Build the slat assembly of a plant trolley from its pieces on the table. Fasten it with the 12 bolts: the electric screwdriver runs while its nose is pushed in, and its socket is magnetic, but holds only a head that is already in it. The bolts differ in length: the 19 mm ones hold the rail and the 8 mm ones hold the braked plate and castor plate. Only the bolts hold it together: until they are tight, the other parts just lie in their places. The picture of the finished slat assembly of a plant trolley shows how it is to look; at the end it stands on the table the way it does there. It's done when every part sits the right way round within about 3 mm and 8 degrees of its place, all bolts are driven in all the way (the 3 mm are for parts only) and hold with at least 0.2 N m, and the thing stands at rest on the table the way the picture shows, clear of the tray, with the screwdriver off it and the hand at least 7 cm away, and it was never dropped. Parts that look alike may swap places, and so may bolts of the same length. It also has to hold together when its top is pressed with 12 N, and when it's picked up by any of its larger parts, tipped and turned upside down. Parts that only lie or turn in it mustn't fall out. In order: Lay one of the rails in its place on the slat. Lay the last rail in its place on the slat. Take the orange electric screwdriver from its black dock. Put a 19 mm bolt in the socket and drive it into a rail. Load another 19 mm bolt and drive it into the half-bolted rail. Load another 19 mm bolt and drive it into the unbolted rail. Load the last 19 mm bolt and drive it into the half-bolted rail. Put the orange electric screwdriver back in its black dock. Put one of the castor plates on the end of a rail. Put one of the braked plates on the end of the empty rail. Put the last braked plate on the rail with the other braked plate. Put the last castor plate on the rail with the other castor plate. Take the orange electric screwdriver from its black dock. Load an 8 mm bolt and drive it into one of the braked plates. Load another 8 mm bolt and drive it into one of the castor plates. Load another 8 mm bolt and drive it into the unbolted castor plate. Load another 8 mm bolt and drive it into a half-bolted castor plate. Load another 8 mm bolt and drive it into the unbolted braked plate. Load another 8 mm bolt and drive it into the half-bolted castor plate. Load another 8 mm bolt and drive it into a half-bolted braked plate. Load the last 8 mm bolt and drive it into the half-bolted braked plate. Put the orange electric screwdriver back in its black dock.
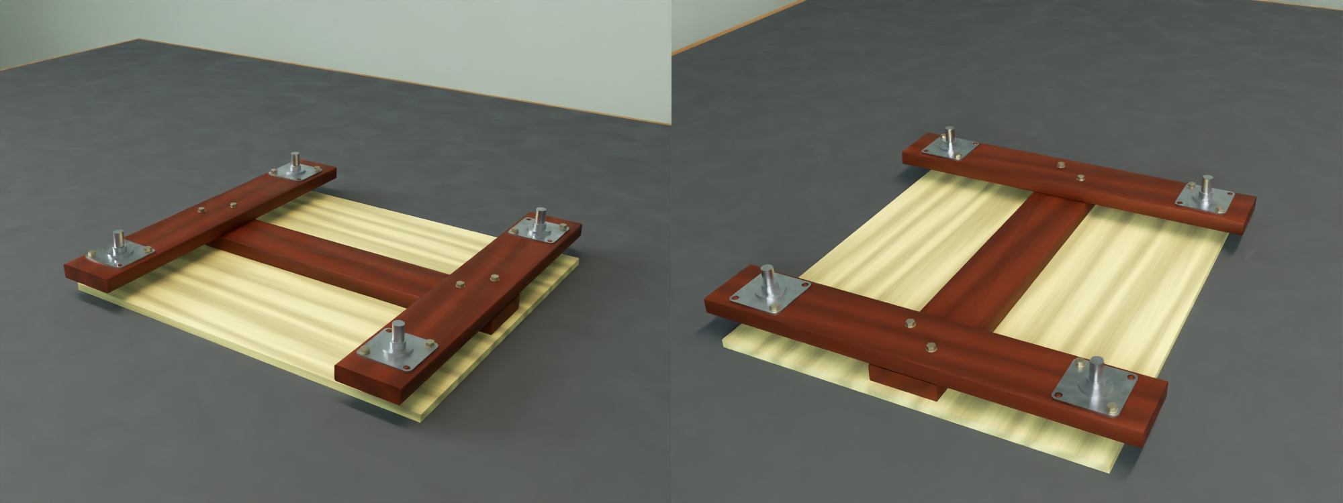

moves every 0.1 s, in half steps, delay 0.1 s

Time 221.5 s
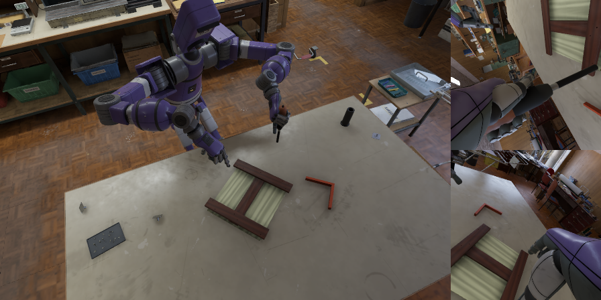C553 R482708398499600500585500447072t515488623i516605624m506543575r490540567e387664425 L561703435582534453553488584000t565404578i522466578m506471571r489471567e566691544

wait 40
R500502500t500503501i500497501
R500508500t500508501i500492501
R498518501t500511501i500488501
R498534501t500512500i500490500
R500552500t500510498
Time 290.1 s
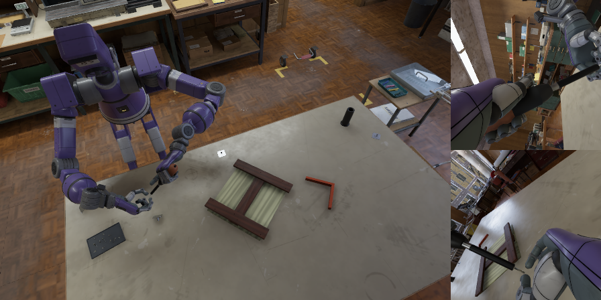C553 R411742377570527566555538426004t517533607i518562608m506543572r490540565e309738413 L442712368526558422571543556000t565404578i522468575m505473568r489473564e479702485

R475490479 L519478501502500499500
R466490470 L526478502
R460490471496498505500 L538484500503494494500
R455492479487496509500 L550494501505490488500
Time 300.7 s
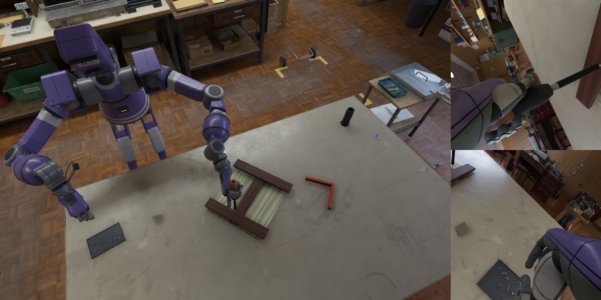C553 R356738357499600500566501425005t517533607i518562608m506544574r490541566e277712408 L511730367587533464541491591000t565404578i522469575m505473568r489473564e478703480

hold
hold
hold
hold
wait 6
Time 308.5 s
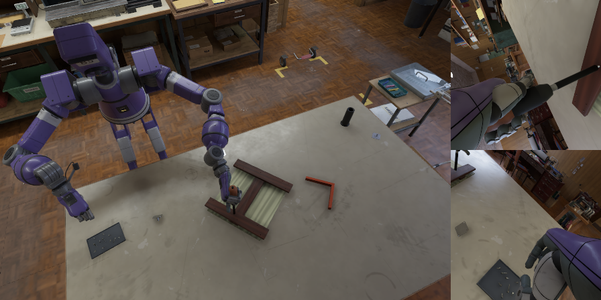C553 R356738357499600500566501425005t517533607i518562608m506544574r490541566e277712409 L510736365587533464541491591000t565404578i522469575m505473568r489473564e475705477

hold
hold
hold
hold
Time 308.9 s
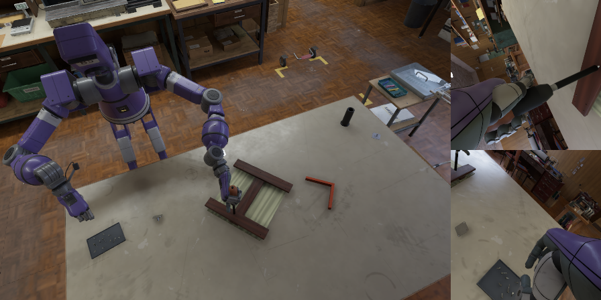C553 R356738357499600500566501425005t517533607i518562608m506544574r490541566e277712409 L510736365587533464541491591000t565404578i522469575m505473568r489473564e475705477

hold
hold
hold
hold
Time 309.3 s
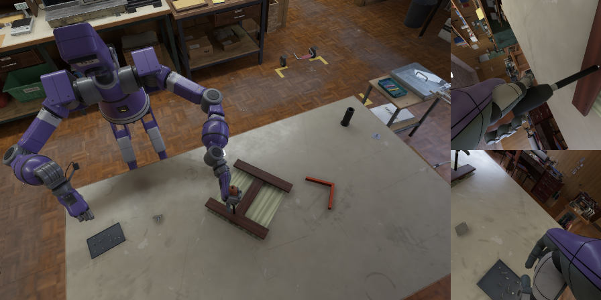C553 R356738357499600500566501425005t517533607i518562608m506544574r490541566e277712409 L510736365587533464541491591000t565404578i522469575m505473568r489473564e475705477

L498510501
hold
L500510500
hold
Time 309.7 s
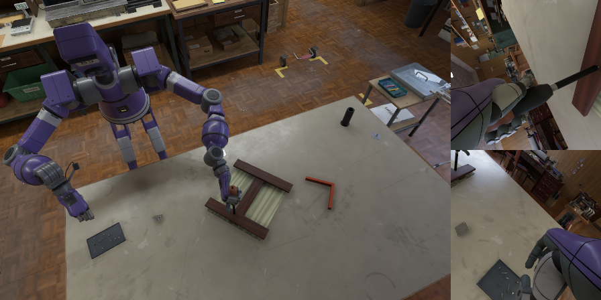C553 R356738357499600500566501425005t517533607i518562608m506544574r490541566e277712409 L509736365587533464541491591000t565404578i522469575m505473568r489473564e475705477

hold
hold
hold
hold
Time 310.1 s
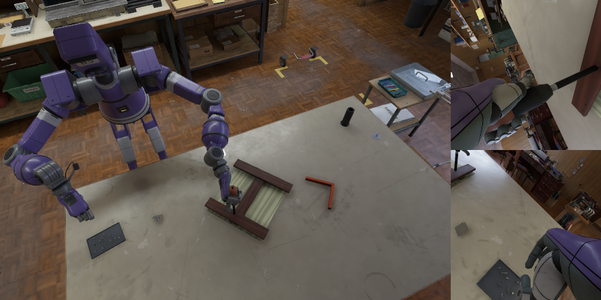C553 R356738357499600500566501425005t517533607i518562608m506544574r490541566e277712409 L510736365587533464541491591000t565404578i522469575m505473568r489473564e475705477

L498510501
hold
hold
hold
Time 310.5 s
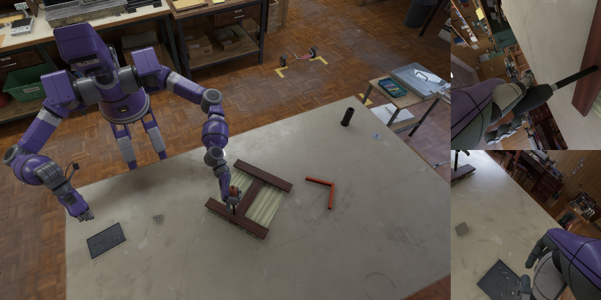C553 R356738357499600500566501425005t517533607i518562608m506544574r490541566e277712409 L510736365587533464541491591000t565404578i522469575m505473568r489473564e475705477

hold
L500510500
hold
L498510501
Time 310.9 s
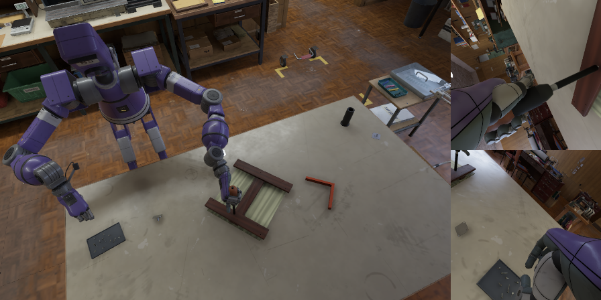C553 R356738357499600500566501425005t517533607i518562608m506544574r490541566e277712409 L510737365587533464541491591000t565404578i522469575m505473567r489473564e475706477

hold
hold
hold
hold
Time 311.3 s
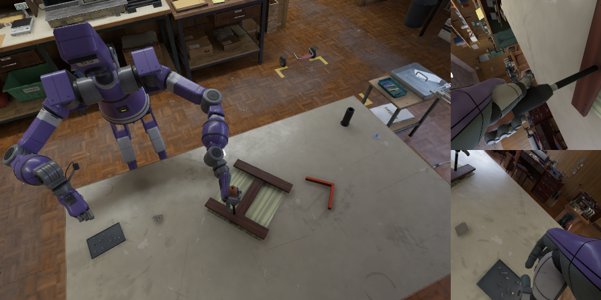C553 R356738357499600500566501425005t517533607i518562608m506544574r490541566e277712409 L510737365587533464541491591000t565404578i522469575m505473567r489473564e475706477

L500510500
hold
hold
hold
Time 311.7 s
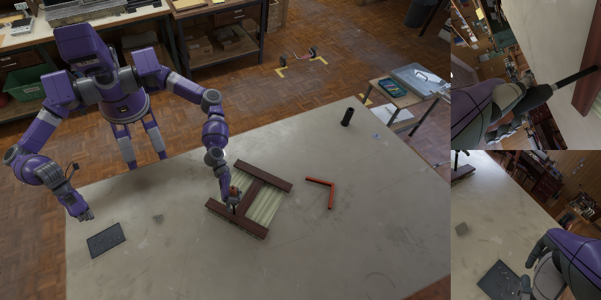C553 R356738357499600500566501425005t517533607i518562608m506544574r490541566e277712409 L510737365587533464541491591000t565404578i522469575m505473567r489473564e475706477

hold
hold
hold
L498510501
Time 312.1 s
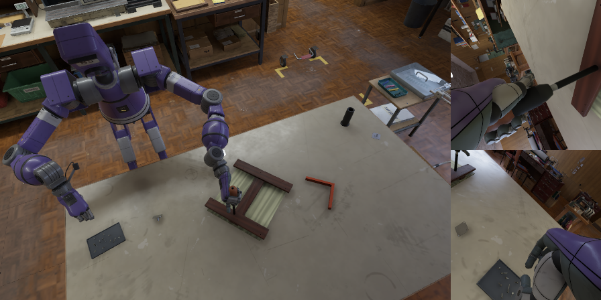C553 R356738357499600500566501425005t517533607i518562608m506544574r490541566e277712409 L510737365587533464541491591000t565404578i522469575m505473567r489473564e475706477

hold
hold
L500510500
hold
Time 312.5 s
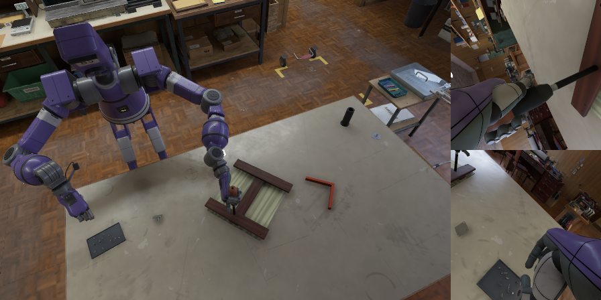C553 R356738357499600500566501425005t517533607i518562608m506544574r490541566e277712409 L510737365587533464541491591000t565404578i522469575m505473567r489473564e475706477

hold
L498510501
hold
L500510500
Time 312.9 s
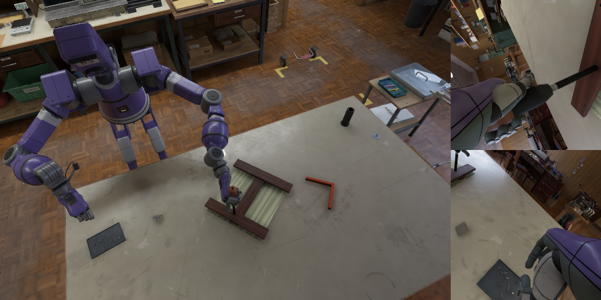C553 R356738357499600500566501425005t517533607i518562608m506544574r490541566e277712409 L509737365587533464541491591000t565404578i522469575m505473567r489473564e475706477

hold
hold
hold
hold
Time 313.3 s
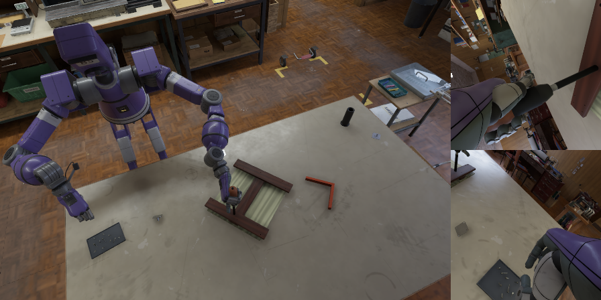C553 R356738357499600500566501425005t517533607i518562608m506544574r490541566e277712409 L510737365587533464541491591000t565404578i522469575m505473567r489473564e475706477

L499510503
hold
hold
L500510500
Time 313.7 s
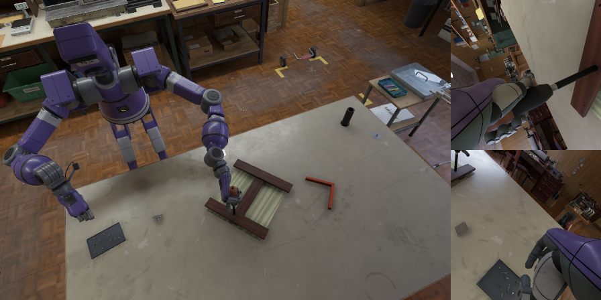C553 R356738357499600500566501425005t517533607i518562608m506544574r490541566e277712409 L510737365587533464541491591000t565404578i522469575m505473567r489473564e475706477

hold
hold
Li500500497r500497495
hold
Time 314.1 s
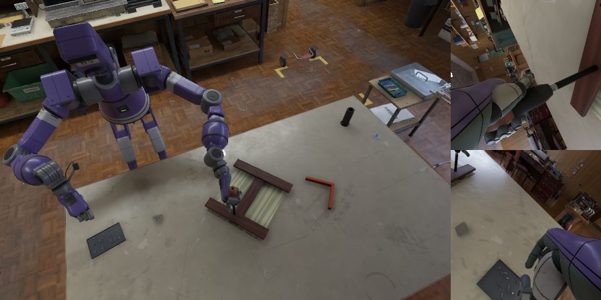C553 R356738357499600500566501425005t517533607i518562608m506544574r490541566e277712408 L510737365587533464541491591000t565404578i522469574m505473567r489474563e475706477

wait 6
L498506501
L498504501
L498504501
L500502500
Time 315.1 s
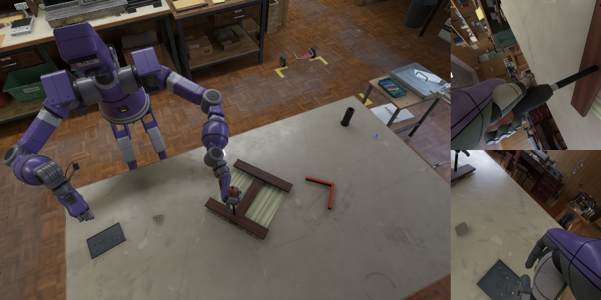C553 R356738357499600500566501425005t517533607i518562608m506544574r490541566e277712408 L510737365587533464541491591000t565404578i521469575m505473567r489474563e475706477

hold
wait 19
L498502501
L498500501
L500498500
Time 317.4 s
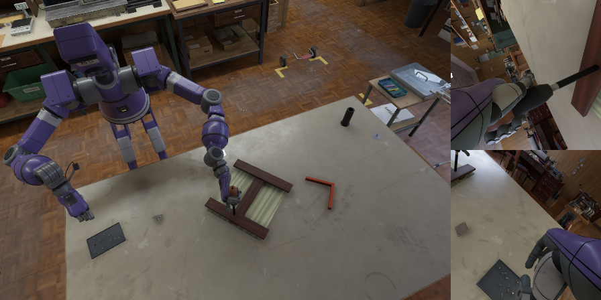C553 R356738357499600500566501425005t517533607i518562608m506544574r490541566e277712409 L509737365587533464541491591000t565404578i522469575m505473567r489474563e475706477

hold
L500496500
L498496501
hold
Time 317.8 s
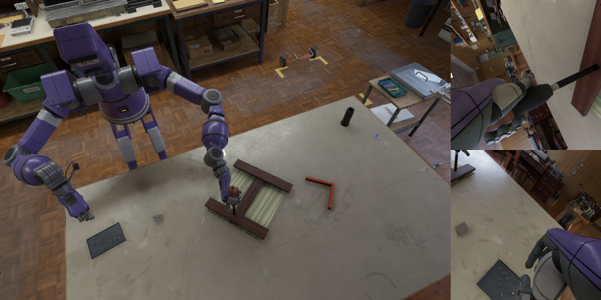C553 R356738357499600500566501425005t517533607i518562608m506544574r490541566e277712409 L509737365587533464541491591000t565404578i522469575m505473567r489474563e475706477

hold
L500494500
hold
L500492500
hold
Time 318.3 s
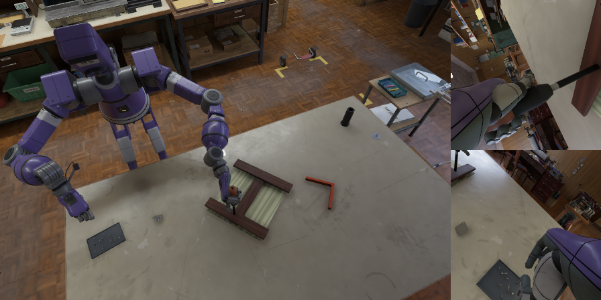C553 R356738356499600500566501425005t517533607i518562608m506544574r490541566e277712408 L509736365587532464541491591000t565404578i522469575m505473567r489474563e475706477

hold
hold
L500494500
hold
hold
